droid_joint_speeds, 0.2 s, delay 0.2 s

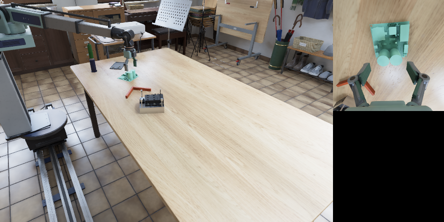R joints 44 84 219 219 0 -84 -163, 689 -623 843, 0 0 -100, 88 48 0, 88. Torso joints 680. Base. Camera 150 -1987 1428, 44 71 -55, 85 -52 1

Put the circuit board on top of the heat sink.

[0.00, 0.00, 0.003, 0.003, 0.00, 0.00, 0.00, 0.09, 0.000, 0.000, 0.000, 0.00]
